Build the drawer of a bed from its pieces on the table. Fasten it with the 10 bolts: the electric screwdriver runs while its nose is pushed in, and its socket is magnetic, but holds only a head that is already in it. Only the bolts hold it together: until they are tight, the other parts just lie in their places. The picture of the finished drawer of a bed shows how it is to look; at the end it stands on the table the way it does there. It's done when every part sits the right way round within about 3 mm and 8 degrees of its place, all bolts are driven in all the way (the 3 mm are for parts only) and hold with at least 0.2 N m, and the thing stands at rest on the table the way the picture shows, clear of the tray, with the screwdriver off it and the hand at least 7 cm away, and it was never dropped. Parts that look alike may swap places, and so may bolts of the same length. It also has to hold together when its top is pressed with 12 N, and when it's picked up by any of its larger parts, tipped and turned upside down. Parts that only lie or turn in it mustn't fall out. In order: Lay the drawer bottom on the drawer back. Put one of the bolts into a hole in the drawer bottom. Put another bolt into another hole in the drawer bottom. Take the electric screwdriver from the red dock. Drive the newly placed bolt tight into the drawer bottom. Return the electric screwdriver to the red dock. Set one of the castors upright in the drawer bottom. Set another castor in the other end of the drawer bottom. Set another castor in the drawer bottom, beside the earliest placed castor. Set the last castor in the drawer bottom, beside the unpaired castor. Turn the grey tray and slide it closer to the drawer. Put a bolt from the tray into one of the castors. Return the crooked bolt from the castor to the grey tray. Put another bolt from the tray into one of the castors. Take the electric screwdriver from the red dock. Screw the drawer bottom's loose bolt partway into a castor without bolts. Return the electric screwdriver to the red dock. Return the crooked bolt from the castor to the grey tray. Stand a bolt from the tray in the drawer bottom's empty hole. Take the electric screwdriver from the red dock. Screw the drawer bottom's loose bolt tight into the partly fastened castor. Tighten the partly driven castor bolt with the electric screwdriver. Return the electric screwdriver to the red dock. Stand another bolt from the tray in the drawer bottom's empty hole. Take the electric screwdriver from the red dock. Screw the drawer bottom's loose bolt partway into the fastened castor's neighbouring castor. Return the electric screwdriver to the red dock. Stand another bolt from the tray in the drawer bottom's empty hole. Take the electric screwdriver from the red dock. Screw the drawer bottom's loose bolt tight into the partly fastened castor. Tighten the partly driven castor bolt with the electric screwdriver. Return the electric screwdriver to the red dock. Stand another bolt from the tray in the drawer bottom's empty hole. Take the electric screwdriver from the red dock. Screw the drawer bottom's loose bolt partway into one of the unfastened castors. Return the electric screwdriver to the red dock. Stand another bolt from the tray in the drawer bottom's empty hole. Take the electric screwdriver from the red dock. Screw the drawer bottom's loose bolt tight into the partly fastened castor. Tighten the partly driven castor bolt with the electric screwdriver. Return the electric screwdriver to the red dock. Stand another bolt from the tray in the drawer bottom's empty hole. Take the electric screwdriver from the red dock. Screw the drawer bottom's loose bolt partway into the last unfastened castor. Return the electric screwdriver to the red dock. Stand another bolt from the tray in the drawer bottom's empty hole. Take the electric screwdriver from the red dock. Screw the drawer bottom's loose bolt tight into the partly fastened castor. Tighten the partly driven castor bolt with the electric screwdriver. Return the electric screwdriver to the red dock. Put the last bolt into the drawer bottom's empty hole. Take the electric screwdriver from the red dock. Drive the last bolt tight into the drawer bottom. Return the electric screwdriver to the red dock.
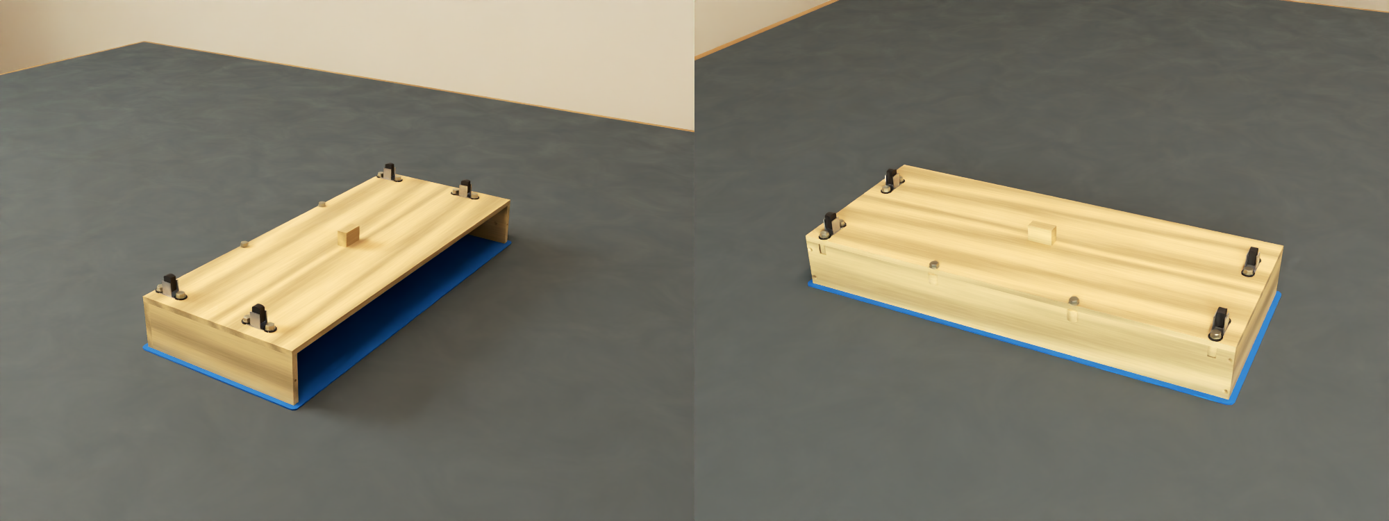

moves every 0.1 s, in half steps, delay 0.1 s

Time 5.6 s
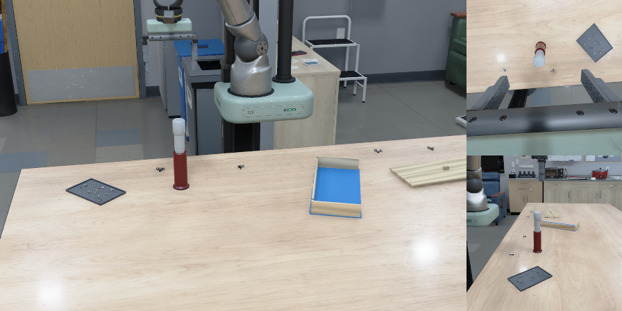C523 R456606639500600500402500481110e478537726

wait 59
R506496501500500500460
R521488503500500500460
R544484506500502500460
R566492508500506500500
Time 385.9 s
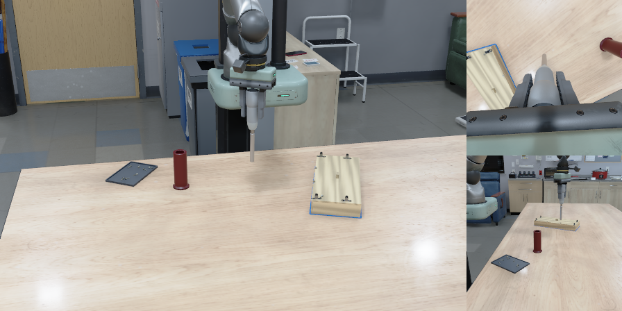C523 R505632625500600499409500540035e489530705

R429492533501534502500
R430490534500534500500
R431490533500536500500
R432490530500536500500
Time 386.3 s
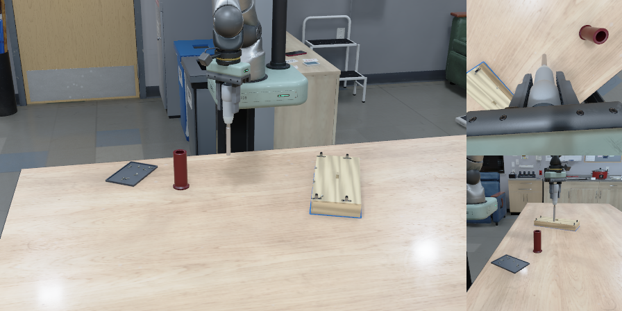C523 R490631632500600499423500564035e486526712

R433490529500534500500
R430490532501534502500
R430490532501534502500e483490524
R430492532500532500500
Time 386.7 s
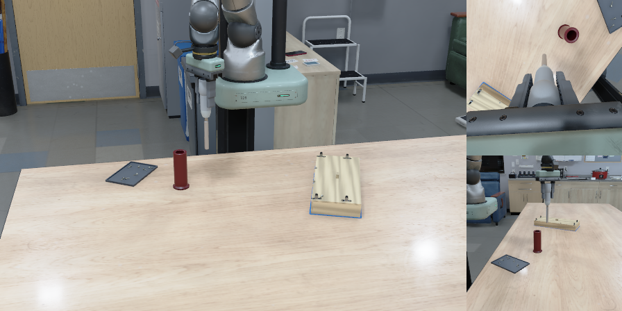C523 R474629639499600500443500582035e483524717

R432496530500524500500
R442502527500516500500
R458510519
R478514511500502500500
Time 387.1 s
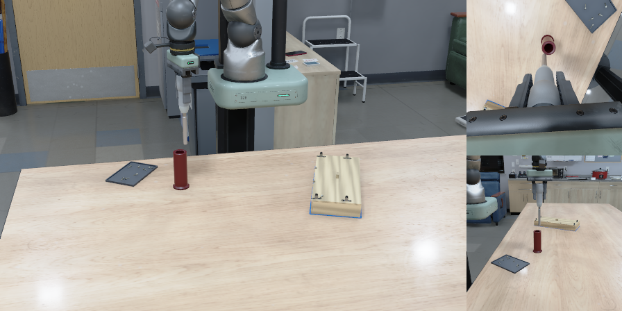C523 R461629645499600500457500590035e480523720

R490510503
hold
hold
hold
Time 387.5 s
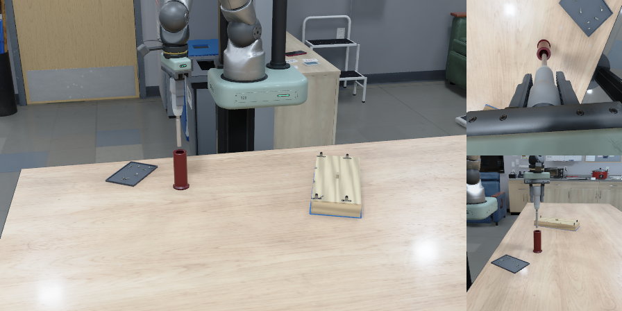C523 R458631646499600500457500590035e479524720

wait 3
R501500502
R500516500
R500536500
R499552498
R500560497
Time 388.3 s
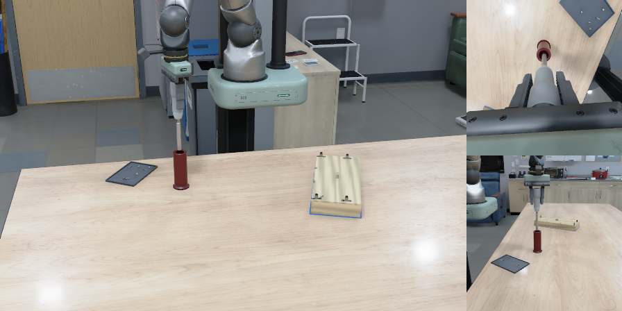C523 R458637646499600500457500590035e478526716

R500558497
R500554500
R498548501
R498544501
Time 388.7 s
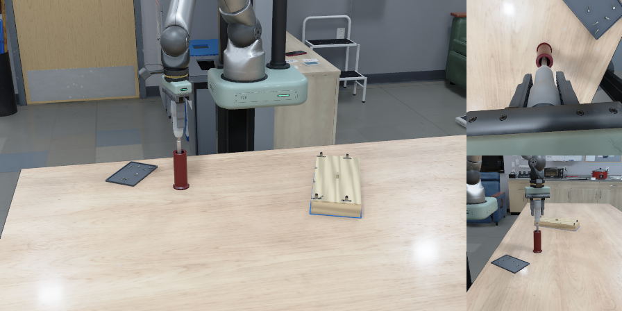C523 R458649645499600500457500590035e475531710

R498538501e484518484
R500532500
R500526500
R503520500
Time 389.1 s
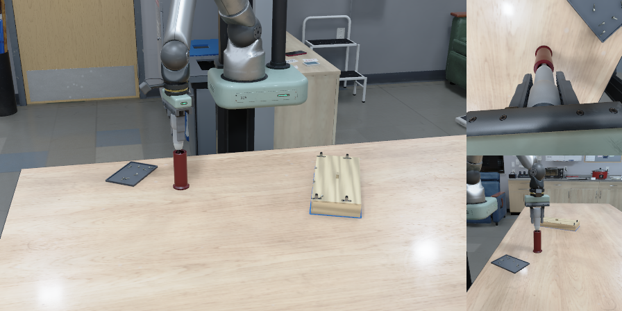C523 R458658645499600500457500590035e473534707

R500514500
R500508500
R499504498
R497502500
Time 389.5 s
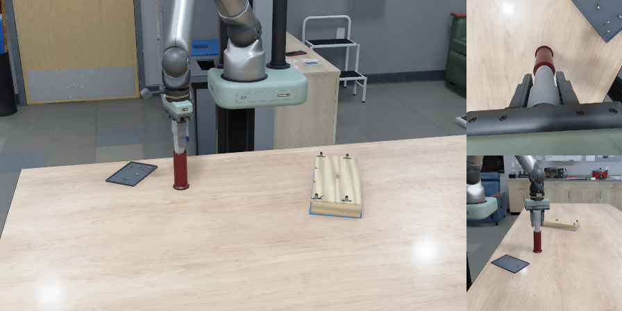C523 R459661646500600500457500590035e472536706

hold
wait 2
R497502500498500501525
hold
hold
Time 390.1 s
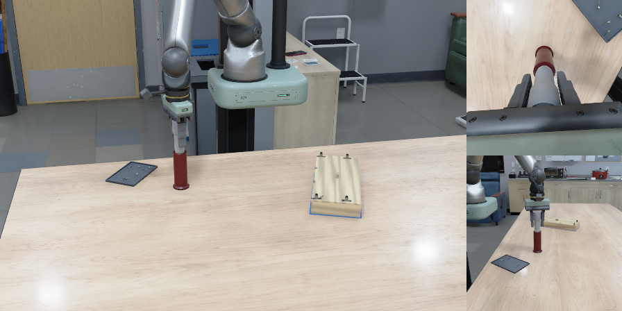C523 R458661646499600499457500590061e472536706

hold
hold
hold
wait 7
R500490500
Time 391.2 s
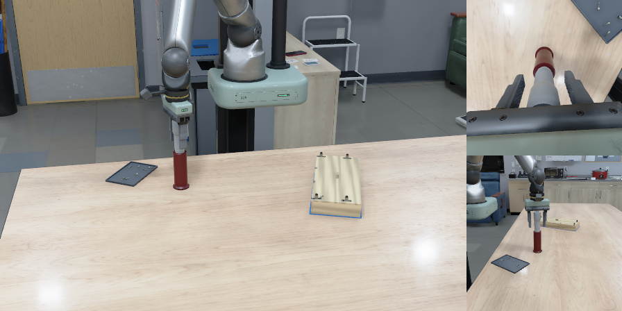C523 R458661646499600499457500590060e472535706

R500470500
R500446500
R502424499
R503410497
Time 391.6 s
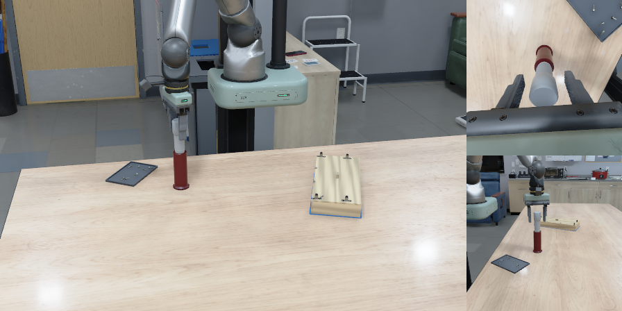C523 R458650645499600499457500590060e475530711

R508404494503502500500
R523408487503504500500
R549422478500504500500e528478521
R571442473500506500472
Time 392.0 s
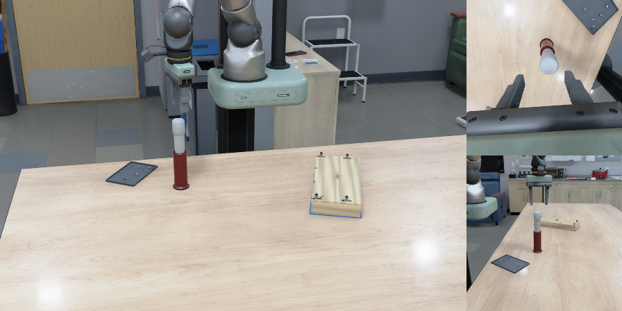C523 R464630643499600500459500591060e481524718

R584464467500510500500
R593480462502510499500
R595490461502510499500
R595498461500510500500
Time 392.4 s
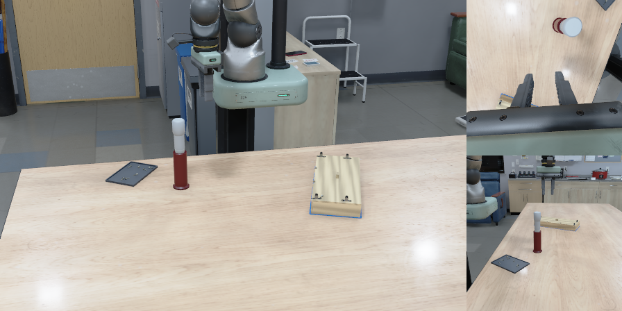C523 R484624635499600500466499594032e489523715

R596500462500510500500
R596502462500510500500
R593502459499510498500
R592500458499510498500
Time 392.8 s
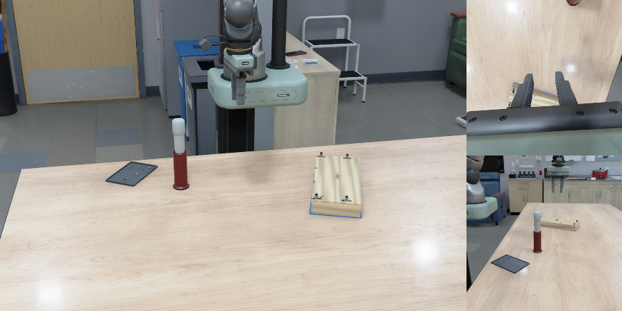C523 R505625626499600500473499596032e497527707

R592500461500510500500e530524465
R593500462500510500500
R593502462500510500500
R595508461499510498500
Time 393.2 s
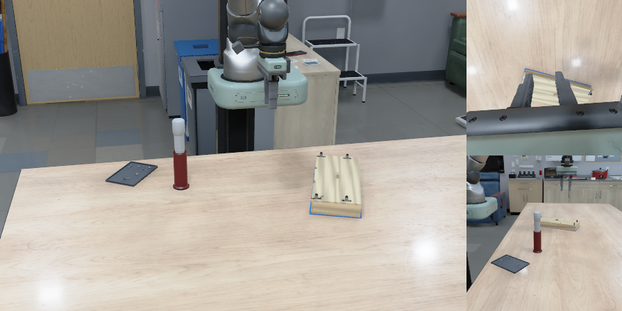C523 R526625618499600501481499598032e505533699

R595518461499510498500
R587530464500510500500
R583548468498510501500
R570566471498510501500
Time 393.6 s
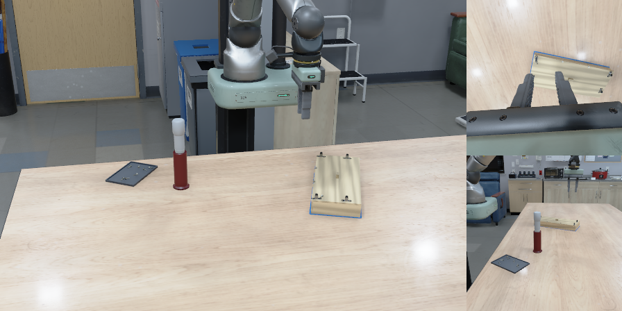C523 R546631610499600501489499599032e516543690

R552580478499510498500
R537592485499510498500e520554465
R524598491499510498500
R515600496499510498500
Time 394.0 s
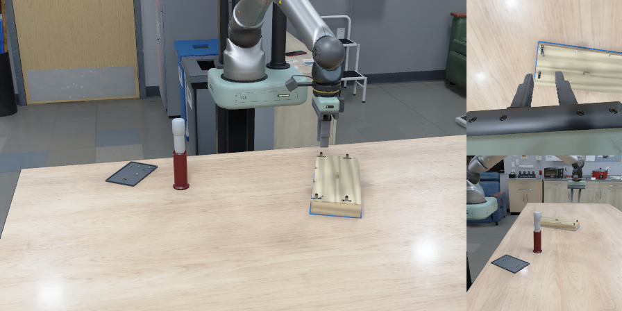C523 R555651607499600501497499600032e522555682

R504598499500510500500
R500592500500508500500
R499578498
R499562498
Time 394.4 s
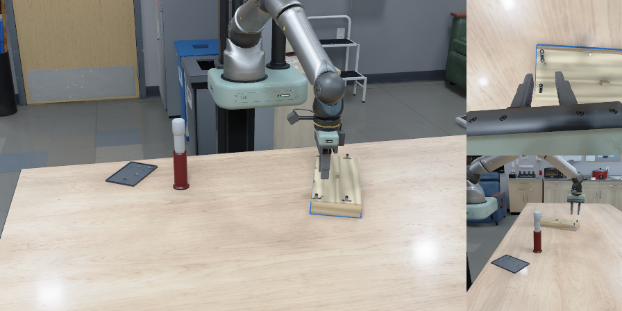C523 R555671606500600501502499600032e525565677

R497546497
R499530498
R500512500
hold
